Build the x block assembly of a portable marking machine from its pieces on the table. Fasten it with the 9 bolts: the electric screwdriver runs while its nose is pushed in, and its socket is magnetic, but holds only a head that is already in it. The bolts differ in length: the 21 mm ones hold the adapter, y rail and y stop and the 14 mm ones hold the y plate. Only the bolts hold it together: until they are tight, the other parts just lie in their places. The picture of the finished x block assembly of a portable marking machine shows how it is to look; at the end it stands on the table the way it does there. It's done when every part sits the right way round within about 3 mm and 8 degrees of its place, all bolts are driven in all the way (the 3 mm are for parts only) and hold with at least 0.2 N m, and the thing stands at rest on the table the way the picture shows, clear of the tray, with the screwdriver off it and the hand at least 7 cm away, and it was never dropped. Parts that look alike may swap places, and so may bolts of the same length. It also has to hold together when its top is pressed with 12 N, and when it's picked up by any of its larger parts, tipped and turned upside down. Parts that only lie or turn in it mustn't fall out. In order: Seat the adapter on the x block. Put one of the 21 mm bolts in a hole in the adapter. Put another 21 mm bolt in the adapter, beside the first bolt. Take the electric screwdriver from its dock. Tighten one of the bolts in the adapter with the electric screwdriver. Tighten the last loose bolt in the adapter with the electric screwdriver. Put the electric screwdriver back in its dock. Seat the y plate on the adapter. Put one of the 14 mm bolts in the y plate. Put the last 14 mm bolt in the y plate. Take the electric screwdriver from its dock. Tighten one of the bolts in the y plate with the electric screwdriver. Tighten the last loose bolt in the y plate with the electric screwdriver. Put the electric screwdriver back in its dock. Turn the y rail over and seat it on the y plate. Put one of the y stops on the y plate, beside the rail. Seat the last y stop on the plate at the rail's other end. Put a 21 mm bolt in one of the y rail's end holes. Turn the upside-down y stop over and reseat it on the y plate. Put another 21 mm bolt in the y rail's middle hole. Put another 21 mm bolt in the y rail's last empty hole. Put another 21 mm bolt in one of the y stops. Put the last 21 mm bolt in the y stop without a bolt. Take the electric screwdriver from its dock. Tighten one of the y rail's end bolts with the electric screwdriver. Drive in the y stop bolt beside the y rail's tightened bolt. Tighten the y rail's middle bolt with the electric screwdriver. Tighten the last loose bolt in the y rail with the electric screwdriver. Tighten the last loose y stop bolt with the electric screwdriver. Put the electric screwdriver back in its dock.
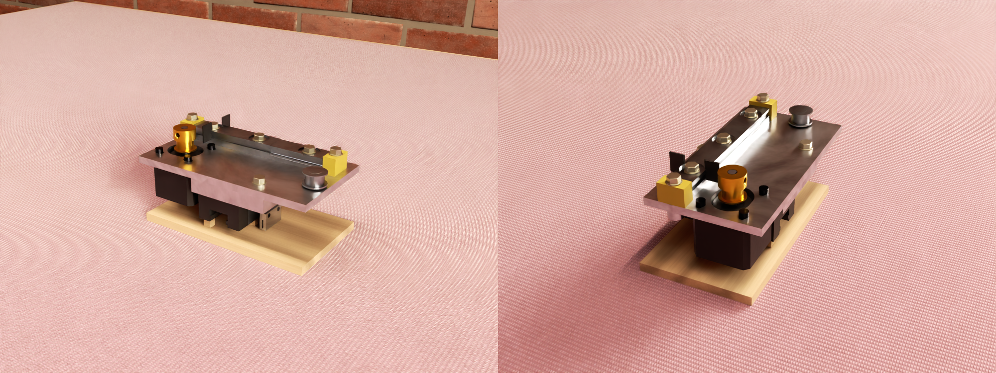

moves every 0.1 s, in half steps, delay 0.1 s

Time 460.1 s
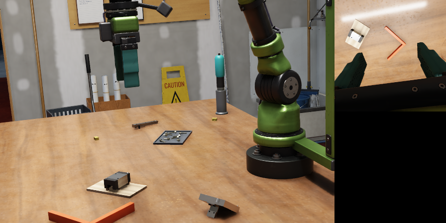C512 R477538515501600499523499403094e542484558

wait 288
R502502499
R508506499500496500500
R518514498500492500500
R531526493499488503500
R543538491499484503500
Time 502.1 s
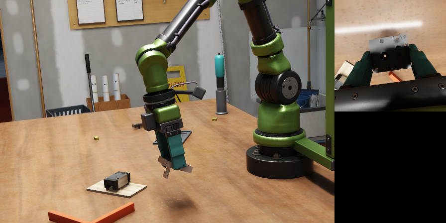C512 R496586526516599496527491404066e542483560

R429496562503548478500
R429498562503546478500
R428498560503546480500
R430500559501546478500
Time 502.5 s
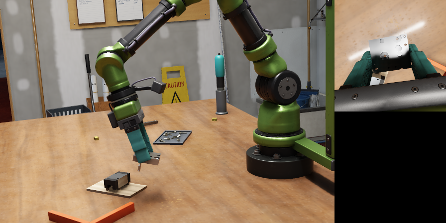C512 R480585538530595489491492401066e529489560

R431502561501546478500
R436504559501542480500
R445508554500536483500
R456510543499528485500
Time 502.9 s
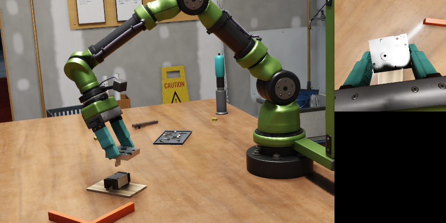C512 R466586551540589479459497409066e515498564

R470508530498520490500
R483504517501512496500
R492502507
hold
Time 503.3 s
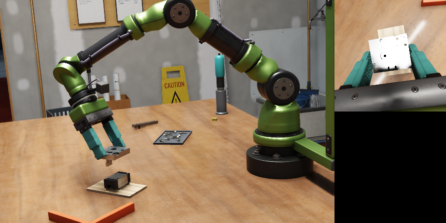C512 R460587556542587473447499415066e507505568

hold
hold
hold
R500498500
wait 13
R500502500
R499506498
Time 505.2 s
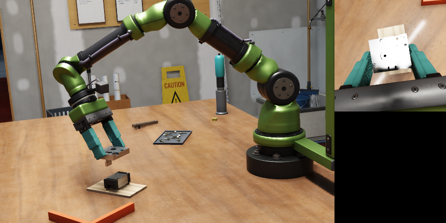C512 R460587556542587473447499415066e507505568

R499514498
R500520500
R502524499
R503528501
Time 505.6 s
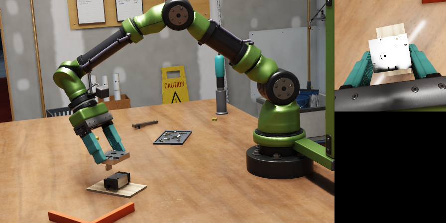C512 R460591556542587473447499415066e506507568

R502530499
R500526500
R500520500
R500514500
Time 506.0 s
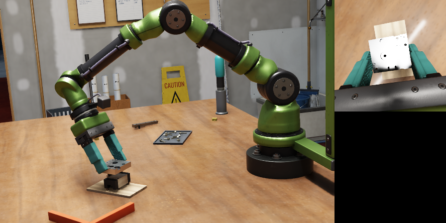C512 R461596556542587473447500415066e504509567

R500508500
hold
hold
hold
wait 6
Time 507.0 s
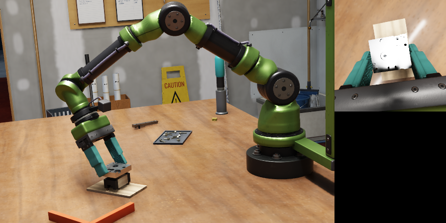C512 R461598556542587473447499415066e504510567

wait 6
R497502499
R497504499
R497506499
R500508500
R500508500
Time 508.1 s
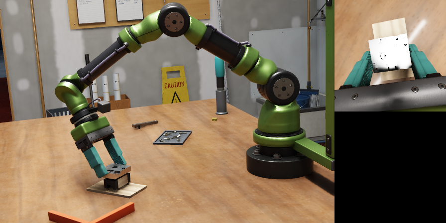C512 R460599556542587473447499415066e503510567

R500508500
R498508501
hold
hold
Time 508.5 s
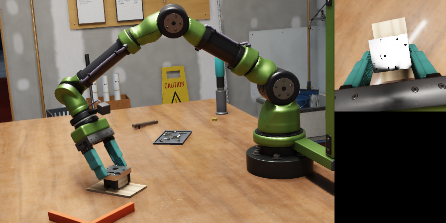C512 R460600556543586473447500415066e503511567

R498506501
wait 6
R498506501501500502514
R498504501501500502509
hold
hold
hold
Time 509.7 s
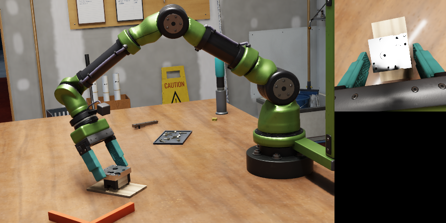C512 R460600556542587474448500415075e503511567

R500498500
hold
hold
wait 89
R499494503
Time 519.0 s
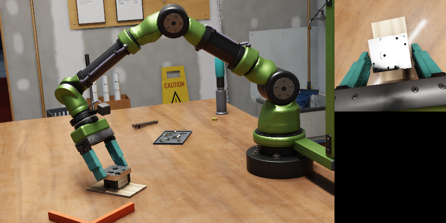C512 R460600556542587474447500415075e503511567

R495486504
R492472507498500501500
R491460512
R496454525498496505500
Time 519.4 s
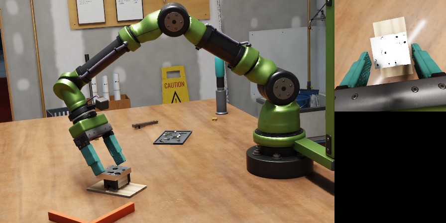C512 R459596557542587473447499415075e503510568

R503452537497494510500
R512458557496492512500
R519464576495490517500
R524474589496488518500
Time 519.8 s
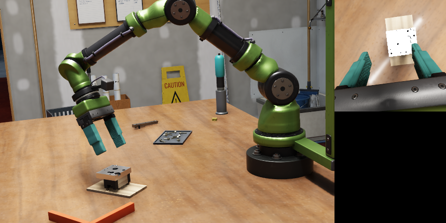C512 R460586567536589473452493413075e508504572

R527480592497486520503
R530486595499484520500
R533488599500484519500
R536494600500484517500
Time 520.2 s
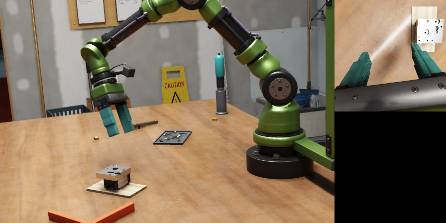C512 R466582587525593474463484408075e517496579

R536496595502484516500
R538498593504484516500
R538500593505482515500
R541500591507482512500
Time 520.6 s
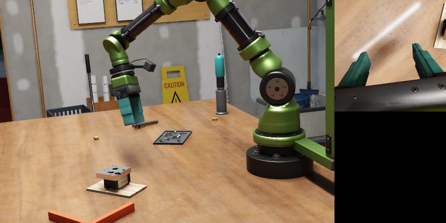C512 R474582608516596478476482405078e524491586

R545500590509482512500
R547504589509484512500
R548506591510484509500
R548510593509482507500
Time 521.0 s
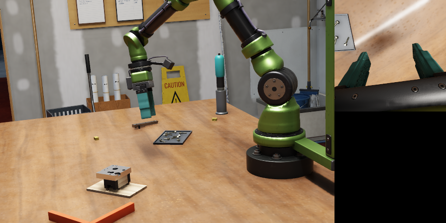C512 R483582627509598485490486402078e530489591

R548512593511480507500
R550514592510482505500
R553514589511482502500
R548514580511484500500
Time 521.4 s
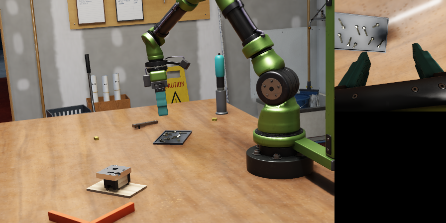C512 R493585647507600493504493400078e533490597

R541516568509486501500
R531516551506488500500
R521512535506492500500
R511506519
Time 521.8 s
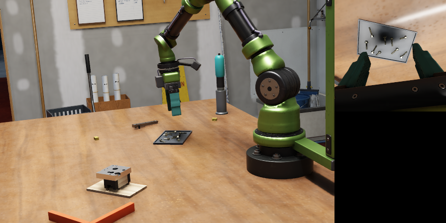C512 R501588660506600499515498401078e533492603

hold
hold
hold
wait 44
R496506501
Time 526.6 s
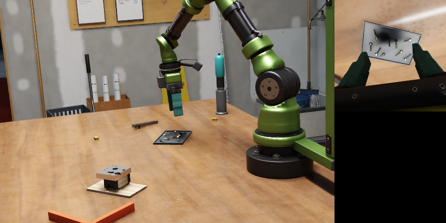C512 R502589662506600501515500401078e534492604

R490516502500502500460
R485526501500504500460
R485532501500506500460
R487534500
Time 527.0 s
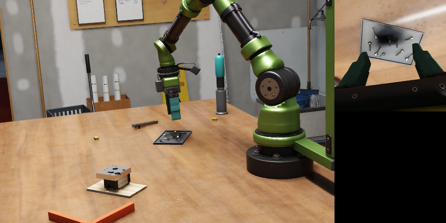C512 R500592662507600501513500401078e532494605

R487530500500504500500
R492518501500504500460
R496506501500502500460
R500500500501500502473
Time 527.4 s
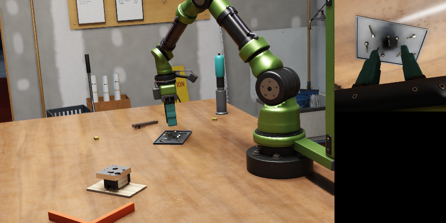C512 R498598662507600500510499401038e528497607

hold
hold
hold
hold
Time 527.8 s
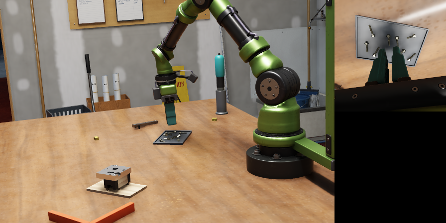C512 R498598662506600500510500401012e529496607

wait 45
R503502501
R507506502
R513510502
R522516503
R527522503500498500500e494504502
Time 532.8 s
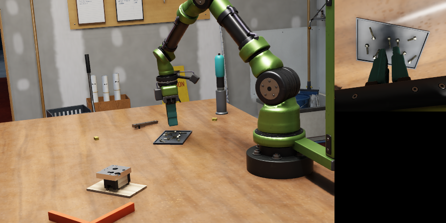C512 R500599662506600500510500401012e529496608

R527526503
R524526502
R520526503
R513522500
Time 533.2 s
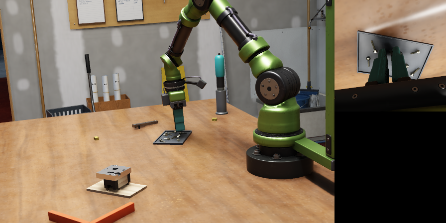C512 R505604663506600500511500401012e529497609

R504516501e487508500
R502510499
R497508499
Re490504497
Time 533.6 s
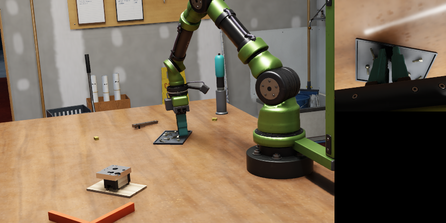C512 R507608663506600500511500401012e527499609

hold
hold
hold
R500500500500500500488
hold
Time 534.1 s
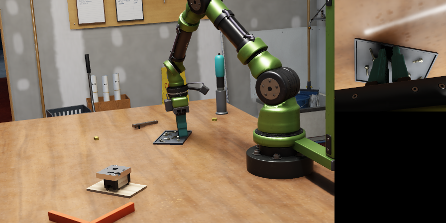C512 R507608663506600500511500401012e526499609

hold
hold
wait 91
R500496500
R502488499
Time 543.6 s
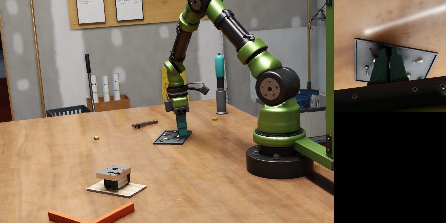C512 R507608663506600501511500401008e526499609

R499476496498502501500
R491466486494504502500
R484458472489508504500
R477456453481516505500
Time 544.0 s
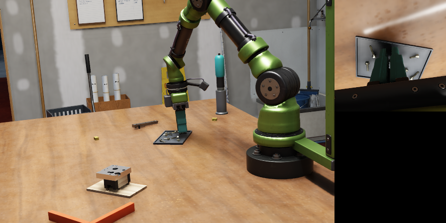C512 R506603662505600499509498400008e527497607

R470456434475522507500
R464464417467526508500
R464470407461528503500
R464474400456530497500
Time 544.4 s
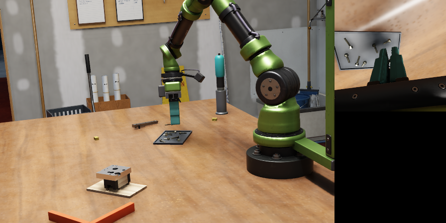C512 R500595649499598481496481402008e531493604

R463478398456530490500
R463480398454528485500
R465482398454526478500
R468484399456522471500
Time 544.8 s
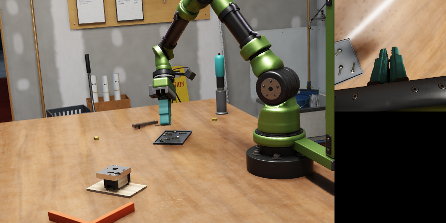C512 R492589627498587451473453416008e529494603

R472486399456518467500
R476488403459516462500
R477490406461514457500
R480492409465510451500
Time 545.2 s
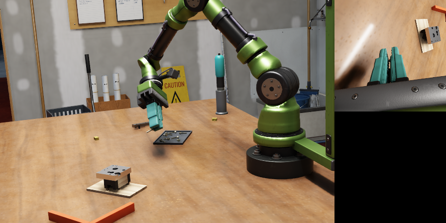C512 R486586606508567426449439439008e522499603

R483492411468506448500
R485492412470502445500
R487496416473498444500
R489500417477494442500
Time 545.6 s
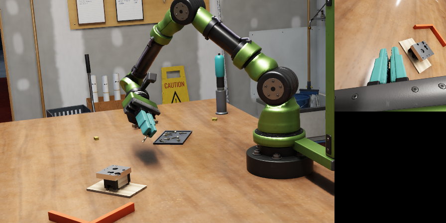C512 R483584587525541412425451456008e513507602

R491504422482492445500
R492504437487492452500
R493504451490492461500
R496502465492494473500
